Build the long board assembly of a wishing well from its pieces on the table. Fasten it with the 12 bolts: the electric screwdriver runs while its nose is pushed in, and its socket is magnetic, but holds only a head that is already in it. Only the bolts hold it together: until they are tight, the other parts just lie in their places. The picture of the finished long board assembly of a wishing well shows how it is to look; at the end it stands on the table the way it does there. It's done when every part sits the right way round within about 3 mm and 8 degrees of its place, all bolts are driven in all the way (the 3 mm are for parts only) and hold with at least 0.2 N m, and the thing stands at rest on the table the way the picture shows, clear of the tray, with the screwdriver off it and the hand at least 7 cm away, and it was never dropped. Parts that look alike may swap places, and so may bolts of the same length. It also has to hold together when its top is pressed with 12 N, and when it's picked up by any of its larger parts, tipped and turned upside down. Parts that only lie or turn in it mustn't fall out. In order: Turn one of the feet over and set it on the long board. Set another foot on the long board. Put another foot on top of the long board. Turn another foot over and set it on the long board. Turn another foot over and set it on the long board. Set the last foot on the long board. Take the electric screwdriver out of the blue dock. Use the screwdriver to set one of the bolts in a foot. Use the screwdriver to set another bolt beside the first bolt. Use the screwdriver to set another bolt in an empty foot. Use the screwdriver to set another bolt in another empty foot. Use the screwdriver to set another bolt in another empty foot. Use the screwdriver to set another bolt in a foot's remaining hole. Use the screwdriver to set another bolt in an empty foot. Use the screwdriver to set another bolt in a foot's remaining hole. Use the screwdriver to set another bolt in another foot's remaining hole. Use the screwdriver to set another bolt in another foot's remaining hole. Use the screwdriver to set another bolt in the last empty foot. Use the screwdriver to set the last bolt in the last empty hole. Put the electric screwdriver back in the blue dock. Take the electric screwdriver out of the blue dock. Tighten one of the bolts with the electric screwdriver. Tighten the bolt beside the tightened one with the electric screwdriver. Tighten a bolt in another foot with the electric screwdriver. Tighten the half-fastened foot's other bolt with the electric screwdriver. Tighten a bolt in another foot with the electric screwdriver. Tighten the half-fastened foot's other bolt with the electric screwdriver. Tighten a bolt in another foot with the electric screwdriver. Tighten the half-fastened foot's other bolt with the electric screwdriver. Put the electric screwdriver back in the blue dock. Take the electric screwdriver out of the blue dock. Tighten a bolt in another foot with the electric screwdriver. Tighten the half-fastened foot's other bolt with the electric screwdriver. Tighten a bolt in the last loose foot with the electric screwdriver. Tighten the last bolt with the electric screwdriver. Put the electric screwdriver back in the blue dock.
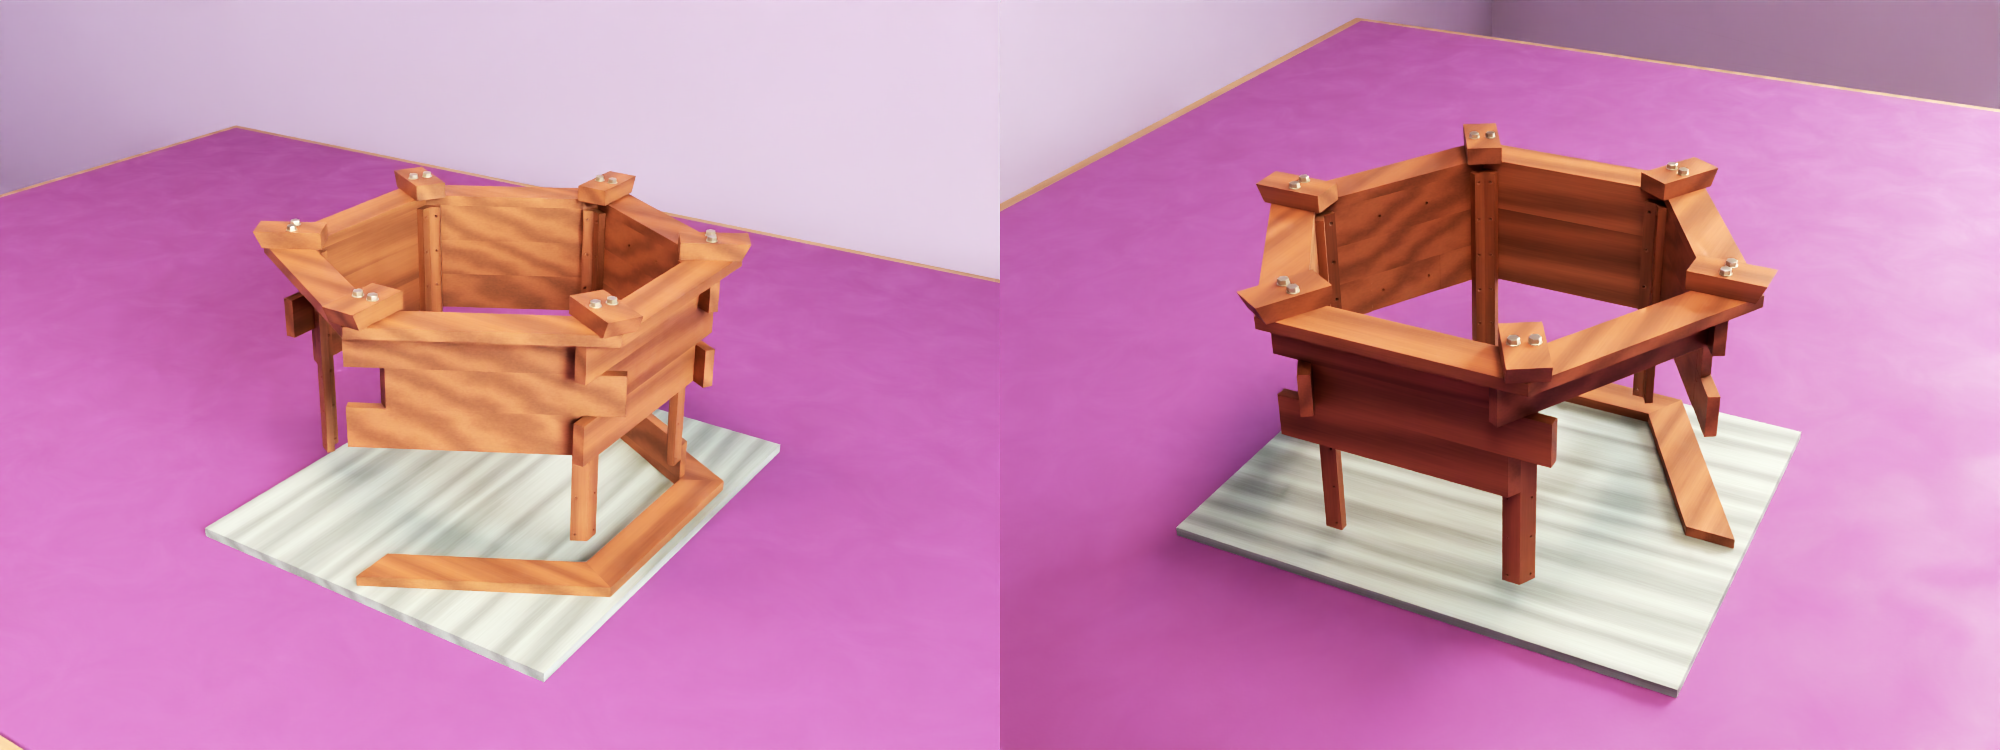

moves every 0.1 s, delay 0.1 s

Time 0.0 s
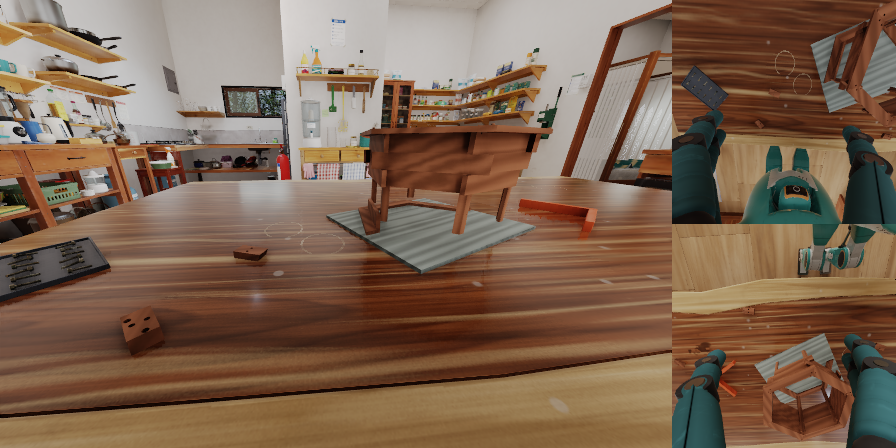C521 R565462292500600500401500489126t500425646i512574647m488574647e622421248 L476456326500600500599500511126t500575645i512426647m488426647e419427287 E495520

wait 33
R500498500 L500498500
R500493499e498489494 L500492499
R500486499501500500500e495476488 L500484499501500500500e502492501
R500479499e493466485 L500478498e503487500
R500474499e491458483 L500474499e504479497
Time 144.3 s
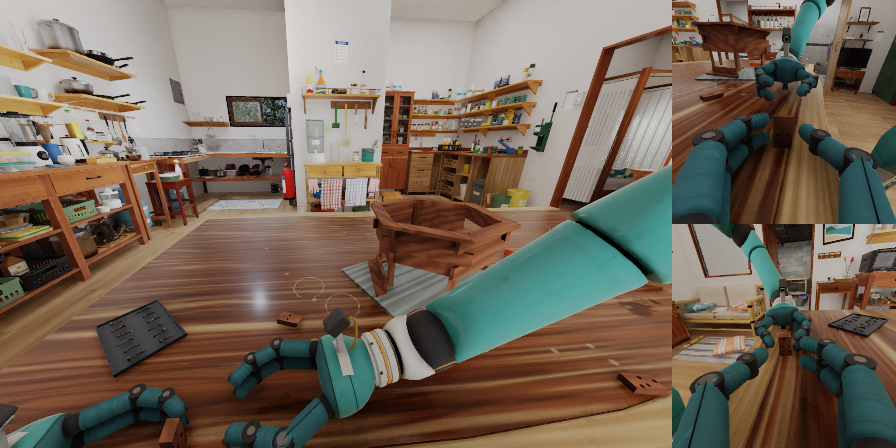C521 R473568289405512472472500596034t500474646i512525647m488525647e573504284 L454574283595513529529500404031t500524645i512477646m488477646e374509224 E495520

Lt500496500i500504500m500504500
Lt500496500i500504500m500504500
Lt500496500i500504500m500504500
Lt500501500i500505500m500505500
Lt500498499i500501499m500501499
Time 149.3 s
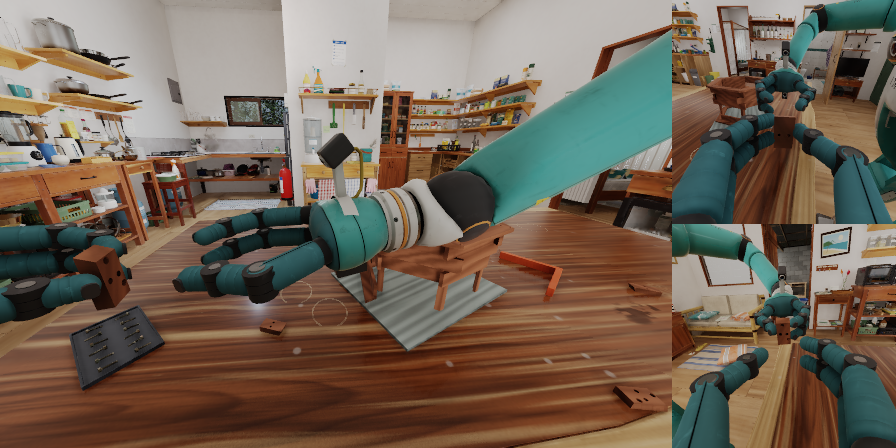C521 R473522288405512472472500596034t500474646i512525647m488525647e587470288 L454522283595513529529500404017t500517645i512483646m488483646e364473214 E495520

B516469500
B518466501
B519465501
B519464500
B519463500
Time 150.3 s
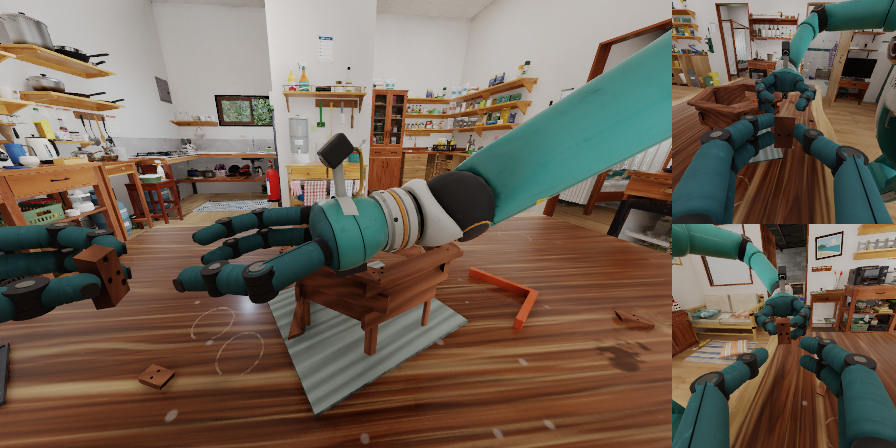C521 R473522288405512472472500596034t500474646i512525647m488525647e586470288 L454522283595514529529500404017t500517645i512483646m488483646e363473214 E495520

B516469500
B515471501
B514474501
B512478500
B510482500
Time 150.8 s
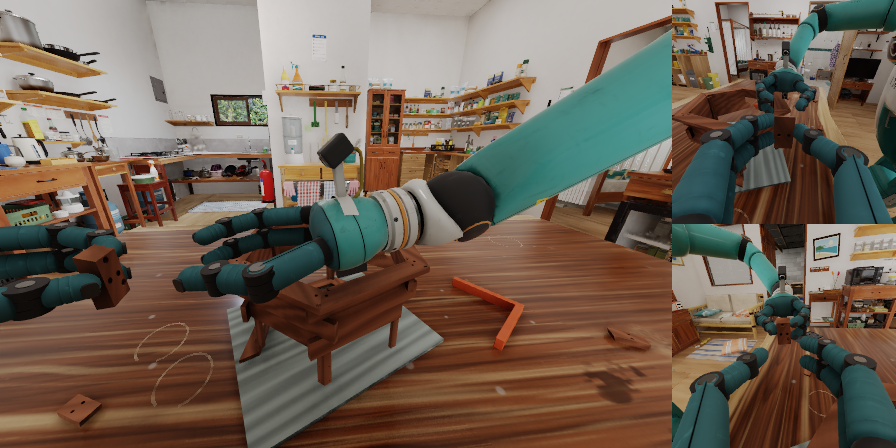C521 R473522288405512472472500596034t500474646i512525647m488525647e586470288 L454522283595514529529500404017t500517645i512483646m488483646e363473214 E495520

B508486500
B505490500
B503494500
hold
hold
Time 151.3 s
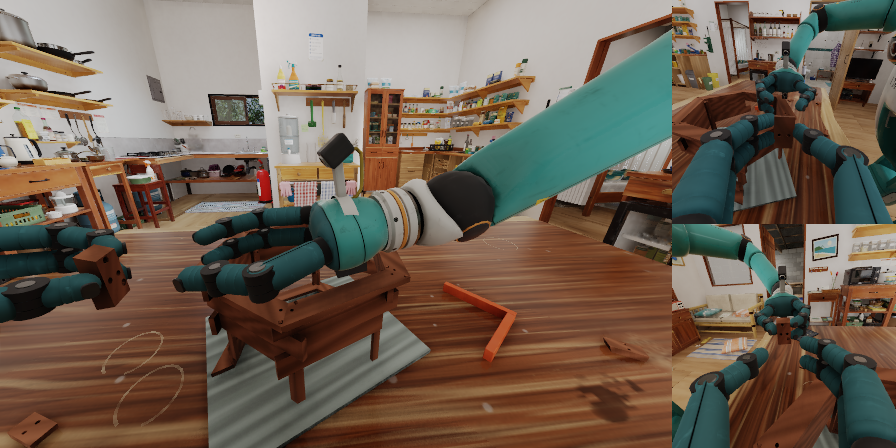C521 R473522288405512472472500596034t500474646i512525647m488525647e586470288 L454522283595514529529500404017t500517645i512483646m488483646e363473214 E495520

hold
hold
hold
hold
hold
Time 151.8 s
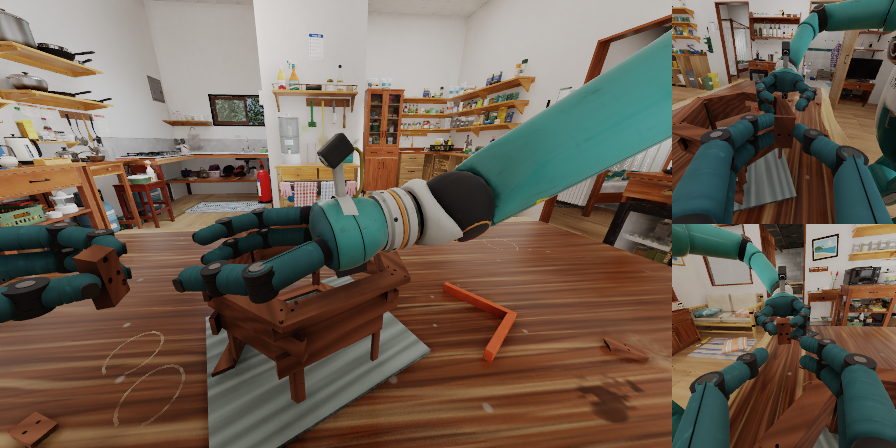C521 R473522288405512472472500596034t500474646i512525647m488525647e586470288 L454522283595514529529500404017t500517645i512483646m488483646e363473214 E495520

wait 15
Li500506498
hold
hold
hold
hold
hold
hold
hold
hold
Lt500491496
hold
hold
hold
hold
hold
hold
hold
hold
hold
hold
hold
R504497501500501499500 L501497502500501501500t500493498i500505499m500506498
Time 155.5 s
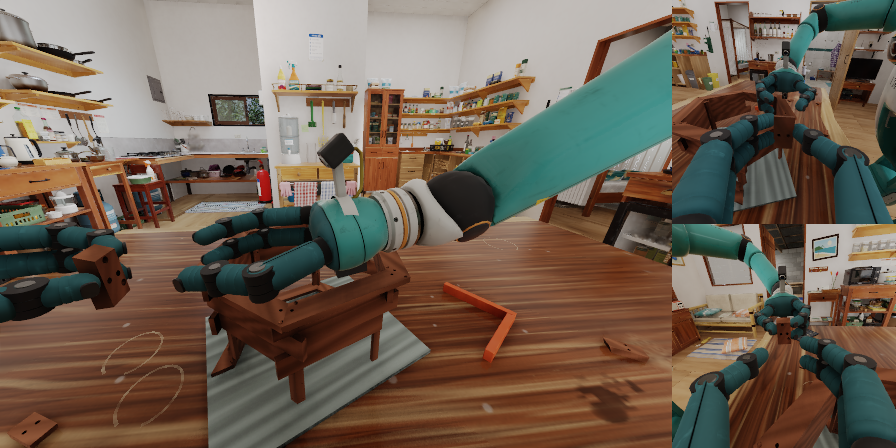C521 R473522288405512472472500596034t500474646i512525647m488525647e586470288 L454522283595514529529500404017t500517645i512483646m488483646e363473214 E495520

R510491502501502496500 L503491506500504502500t500494498m500505498
R518489504502506491500 L505490509499509505500t500495498i500504499
R525491507503511485500 L506494510498516508500
R530493508503516481500 L505498511499522512500t500496499m500504499
R530494508502518479500 L505500511500524514500i500503499
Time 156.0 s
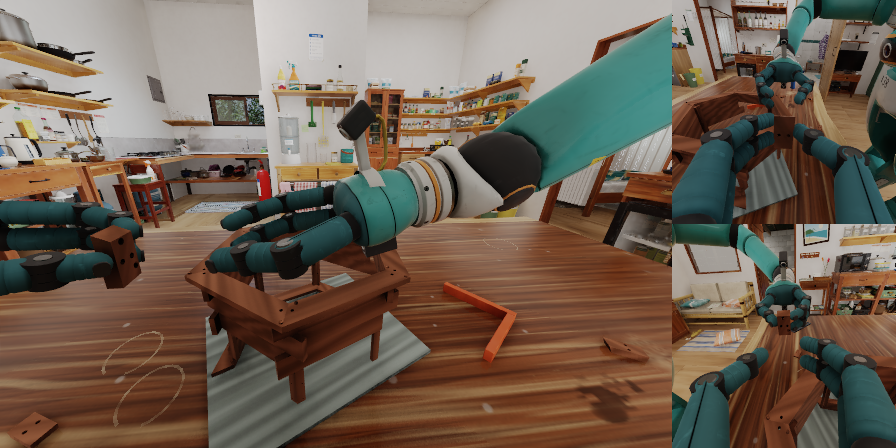C521 R479519290405522479479501598034t500474646i512525647m488525647e594460284 L455519285596519519519500402017t500517645i512483647m488483646e365470221 E495520

R530494507500520479500 L505499511501525514500
R528494506499521481500 L506499511502524513500
R527495506497523483500 L507499512503525513500m500503499
R525496506496524484500 L507498512505525513500
R524496506495524485500 L507498511506524512500
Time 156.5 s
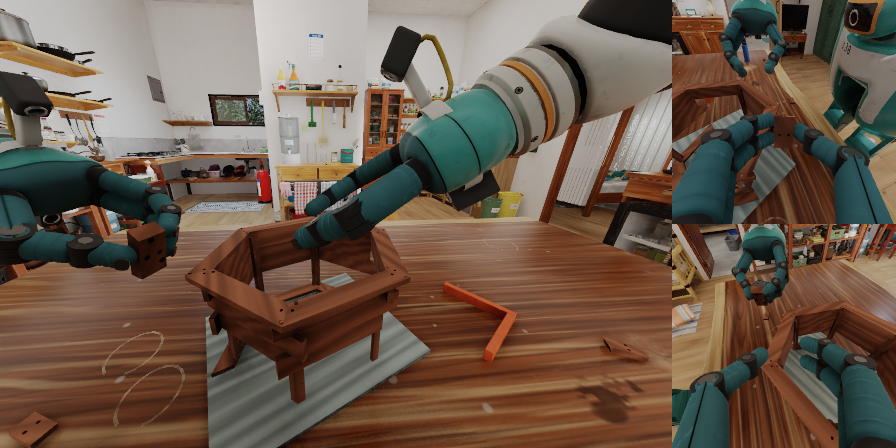C521 R496516295420558516520501598034t500474646i512525647m488525647e607446273 L458520291586544473469501405018t500518645i512483647m488483646e376468244 E495520

R522496506495524487500e498486495 L507498510507524512500
R521497507494525488500 L508499510508525511500
R521497507493526489500 L508499510509525510500
R521498507492526490500 L508500510510525509500t500496499
R520497506492526492500 L507499509511524508500
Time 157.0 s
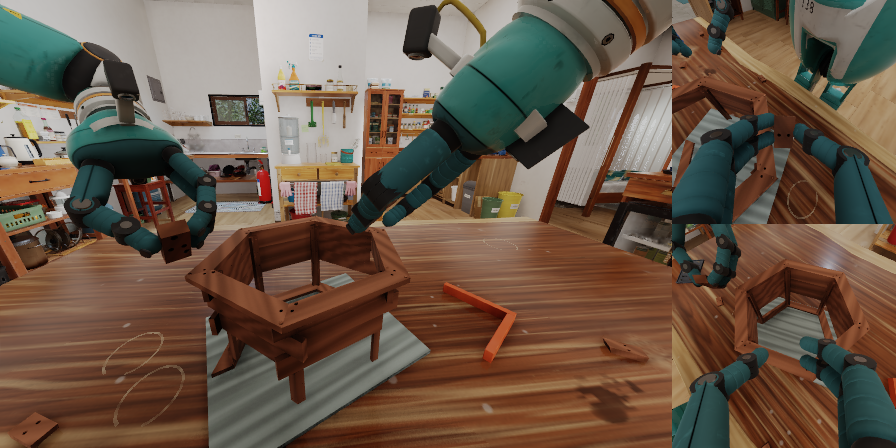C521 R509515300450577539563501578034t500474646i512525647m488525647e607441270 L461519296555565447430502429018t500518645i512483647m488483646e394464263 E495520

R519496506492526493500 L507498508512524507500
R518496506492527494500e486486503 L507498509512525506500
R518496507492527496500 L508498509513525505500
R518497507492527497500 L508499508513524504500
R517498506492528497500 L507500507513524503500
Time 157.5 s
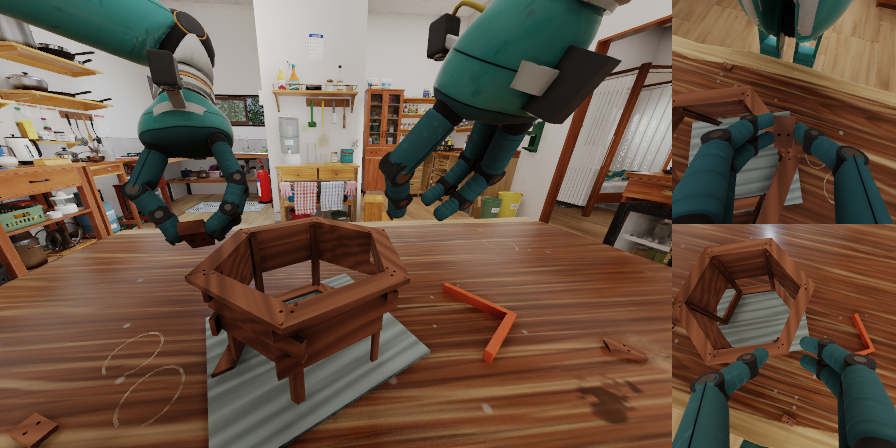C521 R521514303481588544592501538034t500474646i512525647m488525647e601435271 L464519301520582447405503469018t500518646i512483647m488483646e411459271 E495520

R516497505492528498500e490492503 L507500507514525501500
R516497505493527499500 L507499508514525500500
R517498506493527500500 L506500508513525499500
R517498506493528501500 L506499508514525498500
R516498506494528501500 L506501507513524496500
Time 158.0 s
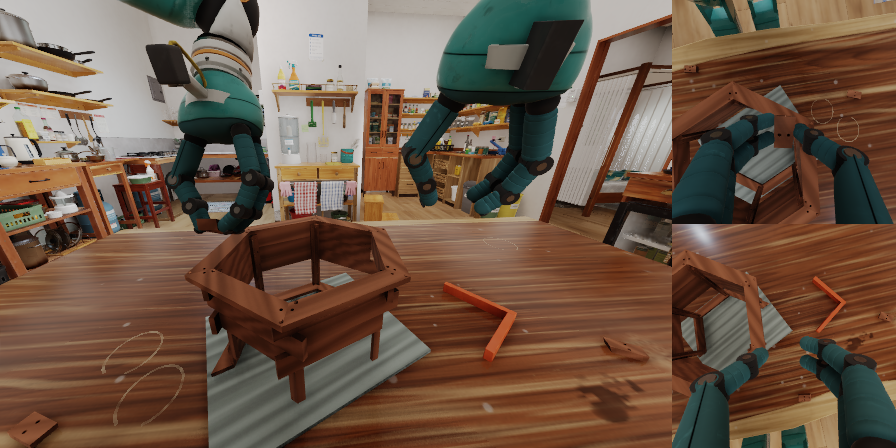C521 R531512306504594534599501487034t500474646i512525647m488525647e597432272 L467519306497594466401503516018t500518646i512483647m488483646e417453273 E495520

R516498505495528502500e499498499 L505501507512524495500
R516498505495528503500 L504502506512524494500
R516497506496528503500 L504503506511524492500
R515498506496527503500 L504505505510524491500
R515498506496527503500 L503506505509522491500
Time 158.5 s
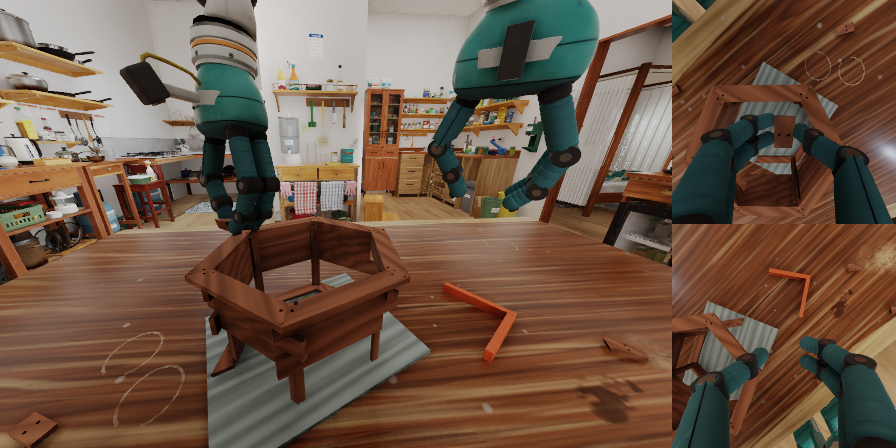C521 R540511309514597519579501438034t500474646i512525647m488525647e598432272 L470520310497599490419503559018t500518646i512483647m488483646e412452271 E495520

R515498506497528503500 L502507504508520492500
R516498505498529503500e505499496 L501507503506518493500
R515498504498528503500 L501506502505515493500
R515498505499528504500 L500508502503510495500
R515499505499528504500 L500512502e498504500
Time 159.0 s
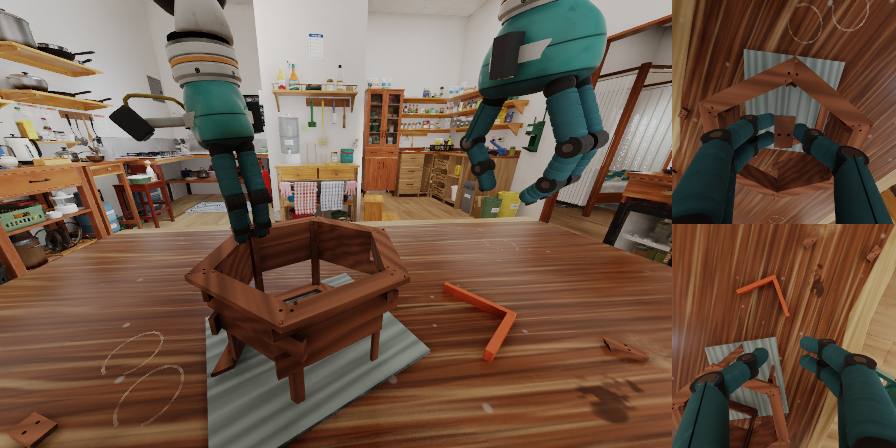C521 R548510312514599506536500407034t500474646i512525647m488525647e601433270 L471524312511599503446503584018t500518646i512483647m488483646e404456268 E495520

R515499505500528503500 L501511502
R514498504500528503500 L501505500500500500500
R513498504500528503500
R513498504500528503500e506498494 L500500500
R513499504501528502500
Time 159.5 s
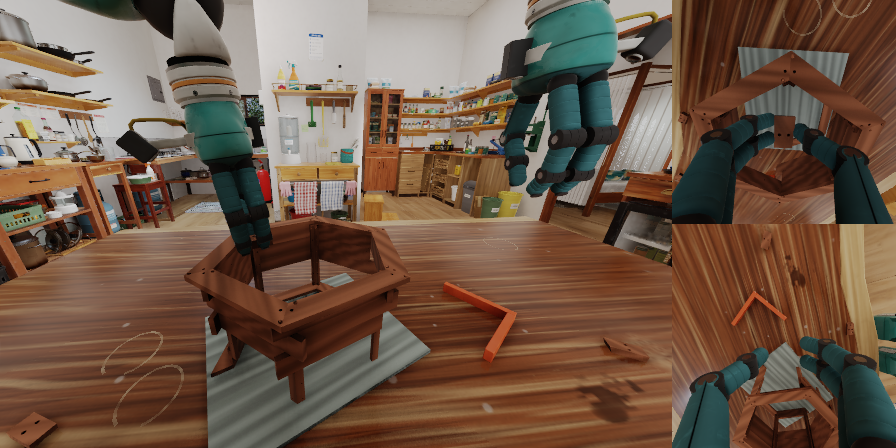C521 R555509314509600499484500401034t500474646i512525647m488525647e606434268 L471527313512599504450503586018t500518646i512483647m488483646e404457268 E495520

R513499504501528502500
R514498504501528502500
R513498504502528502500
R513498504502528502500
R512498504501528501500
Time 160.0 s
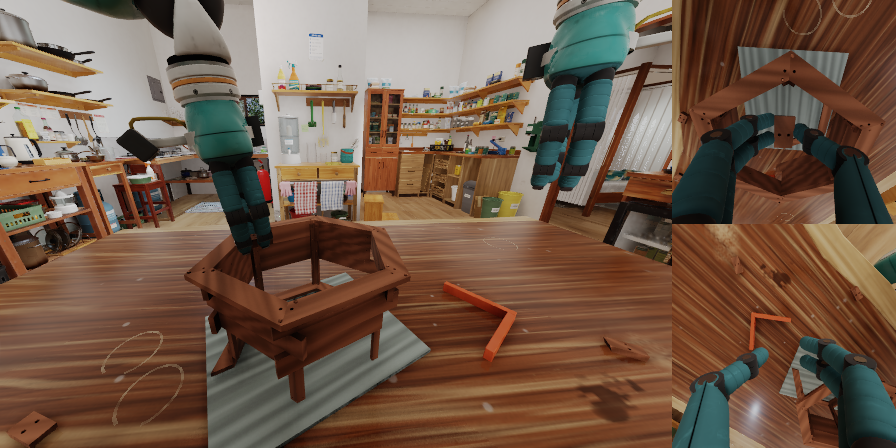C521 R563508316503600498435500424034t500474646i512525647m488525647e610433264 L471527313512599504449503586018t500518646i512483647m488483646e404457268 E495520

R512499503501527501500
R511499503502524501500e504497494
R510499502501520500500
R509499502501517500500
R509498503501512500500
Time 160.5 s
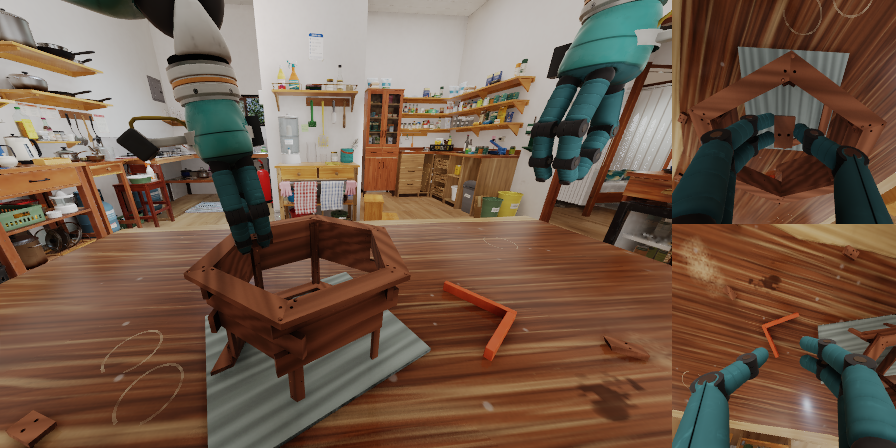C521 R569507318500600499408500462034t500474646i512525647m488525647e613432261 L471527313512599503449503586018t500518646i512483647m488483646e404457269 E495520

R511499503500506500500
R510500503
R506500502
hold
hold
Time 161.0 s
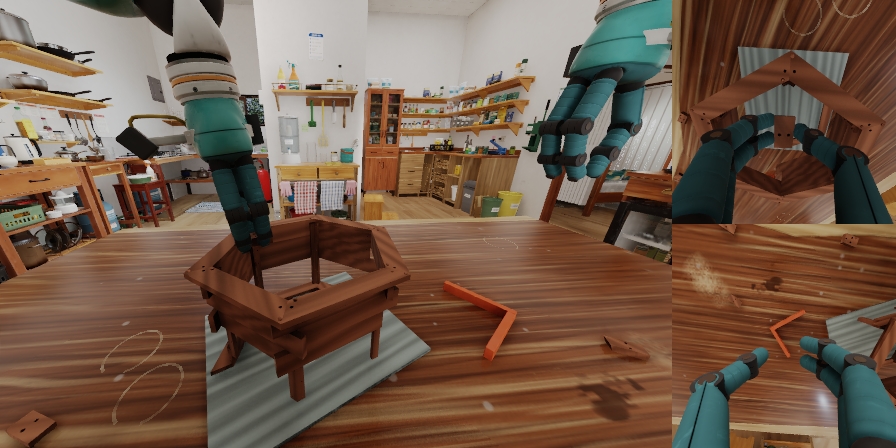C521 R573506319500600500404500473034t500474646i512525647m488525647e615433259 L471527313512599504449503586018t500518646i512483647m488483646e404457268 E495520

hold
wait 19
Lt500495498
hold
hold
Lm500503499
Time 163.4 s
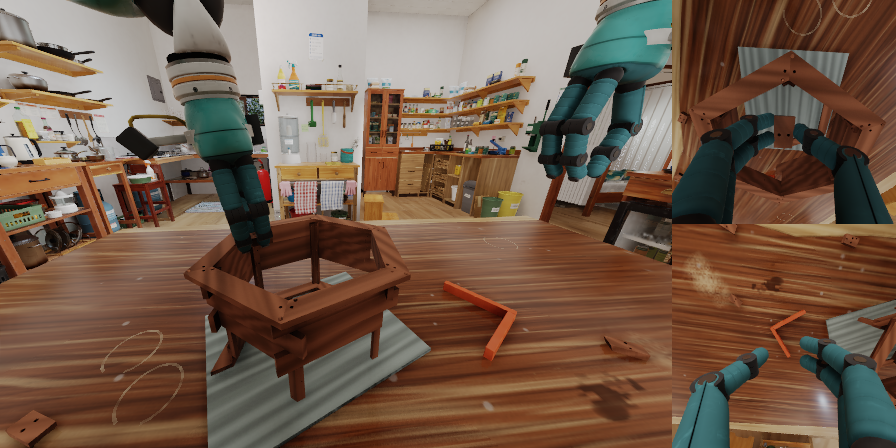C521 R573506319500600500404500472034t500474646i512525647m488525647e615433259 L471527313512599504449503586018t500518645i512483647m488483646e404457268 E495520

hold
Lt500496499
L499500500
L495500497i500503499
L491501494501500500500m500502499
L486502492501500501500
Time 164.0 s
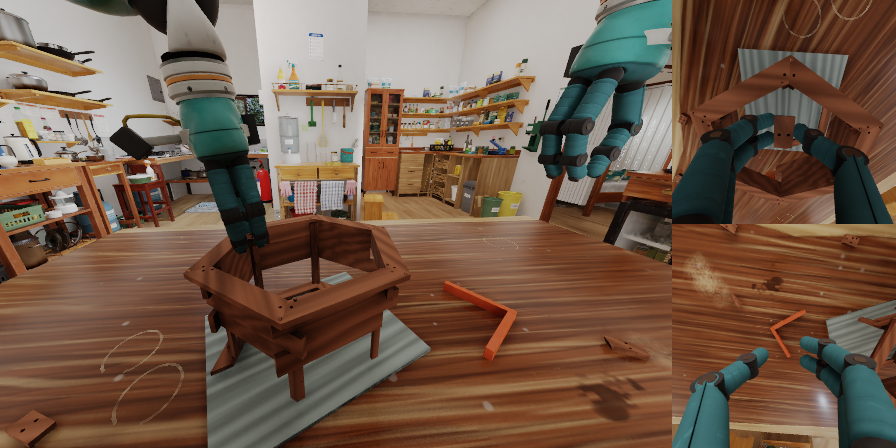C521 R573506319500600500404500472034t500474646i512525647m488525647e615433259 L470527312512599504449503586018t500518645i512483647m488483646e403457268 E495520

L482502491501500501500t500497498i500502499
L481502490501500501500t500497499
L482503491501500501500
L485504492501500501500
L488504493m500502500
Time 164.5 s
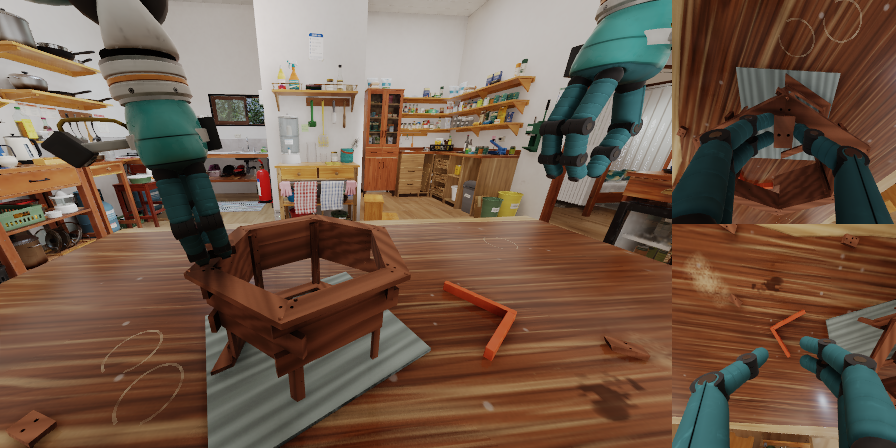C521 R573506320500600500404500472034t500474646i512525647m488525647e615433259 L461528307511599506449500586018t500518645i512482646m488482646e395456262 E495520

L492505495
L496507498
L499506499m500503499
L500504500
L500503500
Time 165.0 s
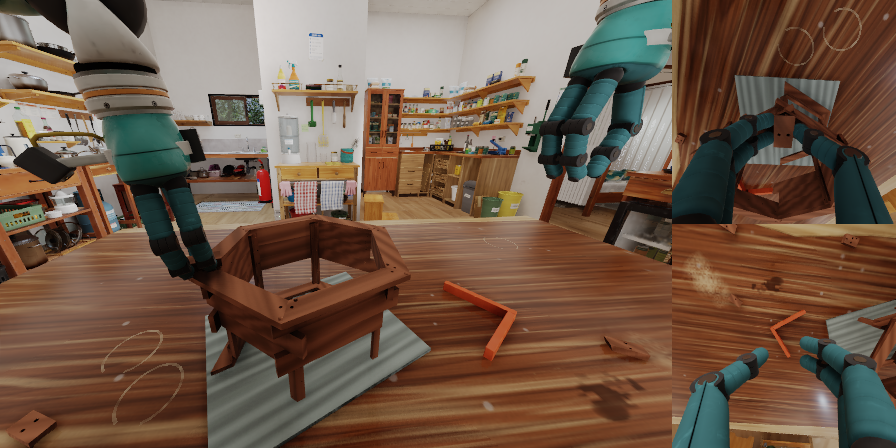C521 R574506319500600500404500472034t500474646i512525647m488525647e615433259 L458531305510599507449500586018t500518645i512482646m488482647e392457260 E495520

hold
hold
L500502500t500497499i500502500m500502500
Lt500499500i500501500m500501500
Lt500501500i500499500m500499500
Lt500502500i500498500m500498500
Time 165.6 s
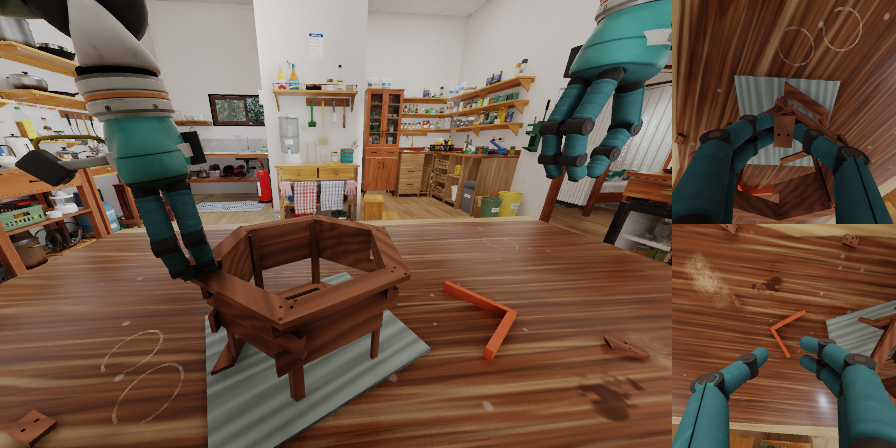C521 R573506320500600500404500472034t500474646i512525647m488525647e615433259 L458531305510599507449500586019t500518645i512483646m488482647e392457260 E495520

Lt500504500i500496500m500497500
Lt500505500i500495500m500496499
Lm500497500
Lt500505501i500496501m500498500
Li500499500
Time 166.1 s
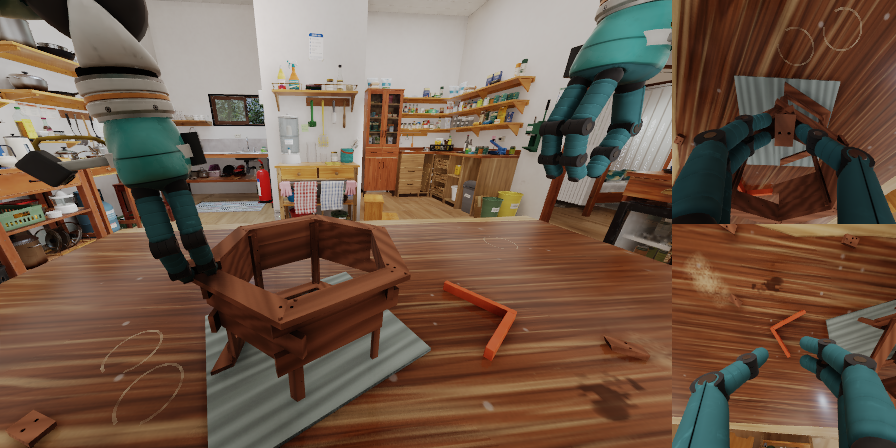C521 R573506320500600500404500472034t500474646i512525647m488525647e615433259 L458531305510599507449499586027t500522645i512478646m488478647e392457260 E495520

Lt500504501
hold
hold
Lt500504501
hold
hold
hold
hold
hold
L500501501500500500500
hold
Lt500503501
L500501500
hold
hold
hold
hold
hold
Lt500502501
hold
hold
hold
hold
hold
Lt500501500
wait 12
Lt500501501
hold
hold
hold
hold
Lt500501500
hold
hold
hold
hold
hold
hold
hold
hold
hold
hold
Lt500501500
Lt500501500
Lt500501500
Lt500500501
hold
hold
hold
Lt500500499
hold
hold
hold
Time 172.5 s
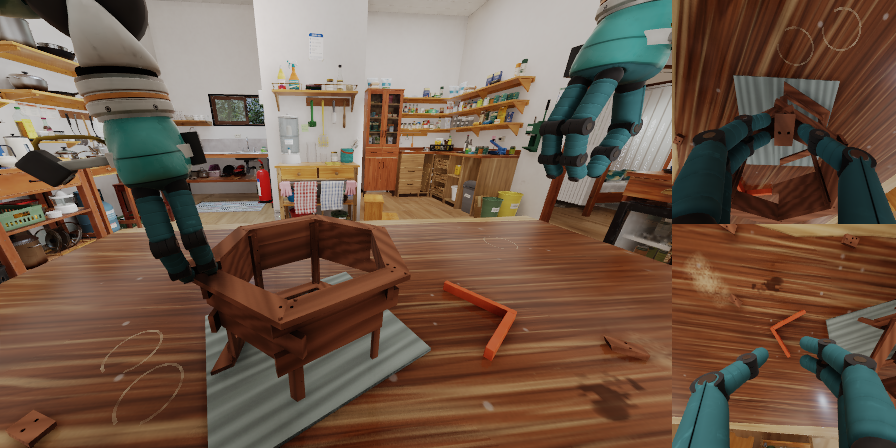C521 R573506320500600500404500472034t500474646i512525647m488525647e615433259 L458531305510599507449499586029t500524645i512478646m488478647e392457260 E495520

hold
Lt500500501
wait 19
Lt500500499
hold
hold
hold
hold
Lt500501501i500499501
Lt500498500i500501500m500502499
hold
Lt500500501i500500501m500499500
Li500499501
hold
hold
hold
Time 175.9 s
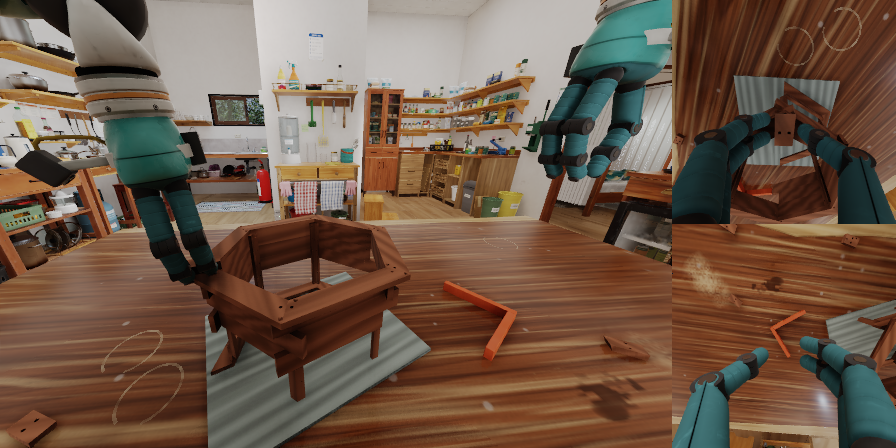C521 R573506319500600500404500472034t500474646i512525647m488525647e615433259 L458531305510599507449499586030t500524646i512477647m488477646e392457260 E495520

hold
hold
hold
hold
hold
Lt500501500
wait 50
Lt500501501
hold
hold
hold
hold
hold
hold
hold
Lt500501500
hold
hold
R501502500500499500500 L499497500
R506509500500496500500 L498488500e500491496
R510514500500491500500 L493477500500500501500
R511513499501483500500 L484470500499500502500t500499500
R510514499500476500500t500498500i500502500m500502500 L474472498498500502500
R509512500500473500500 L463477498498500502500
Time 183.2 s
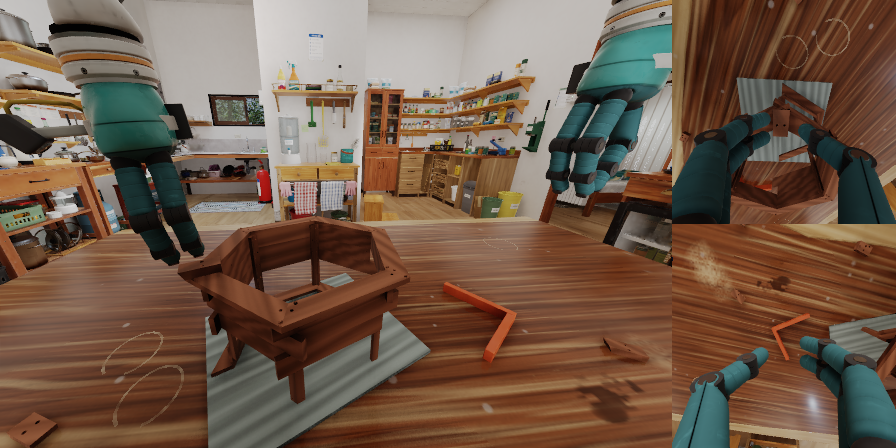C521 R577512319500600500409500459034t500474646i512525647m488525647e616436259 L454524305509599506449499586030t500525646i512477647m488477646e390453257 E495520

R510512500500472500500 L455483497498500502500
R510513499500471500500 L452487496498500503500
R511512499500471500500 L453488496498500503500
R512513499500471500500 L455488496498500503500
R511513500500471500500 L458489495498500503500
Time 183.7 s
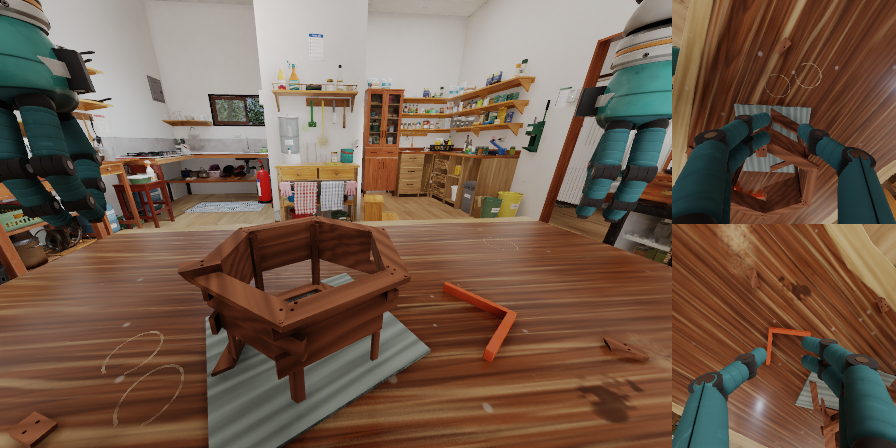C521 R582518319500600500442500418038t500472646i512527647m488527647e620440258 L431514303505600503450500586030t500524646i512477647m488477646e380449245 E495520

R510513500500472500500e503504498 L463490496e491494482
R510512500500472500500 L467491498499500502500
R510512500500471500500 L472492498499500502500
R511514499500472500500 L478496497
R511512499500472500500 L484495498499500501500
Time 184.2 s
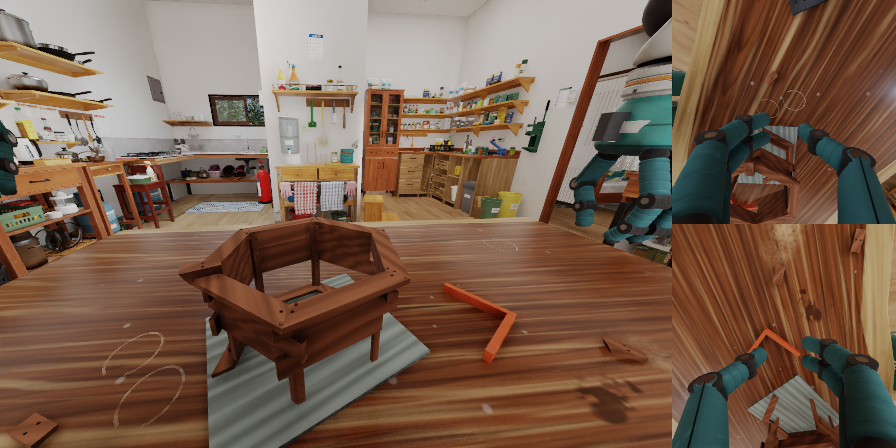C521 R588526319500600500493500400038t500472646i512527647m488527647e622444257 L412509301501600501450500586029t500524646i512477647m488477646e375448235 E495520

R510511499500471500500 L489496499
R510512499500472500500
R510513499500472500500 L499500500
R510513500500471500500e502503499
R510513499500471500500
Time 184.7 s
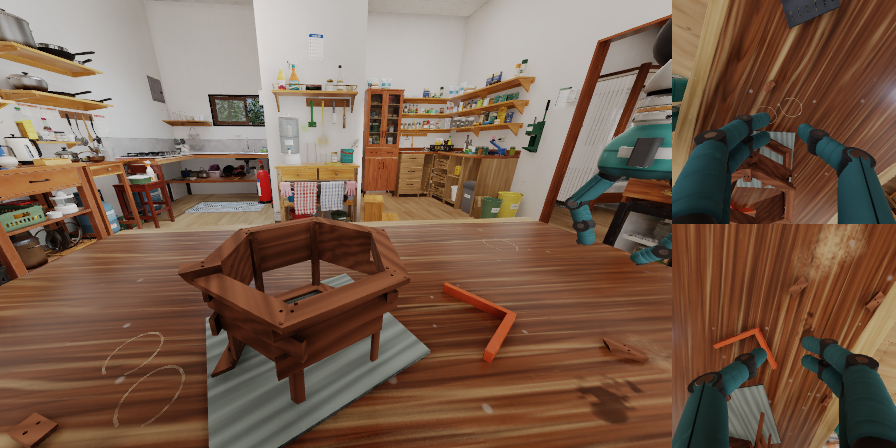C521 R594532319500600500544500410038t500472646i512527647m488527647e624447256 L407507300500600500450500586029t500524646i512477647m488477646e374448233 E495520

R509512499500472501500
R510512499500472501500
R511513499501471500500
R511513499501471500500
R510513499500471500500
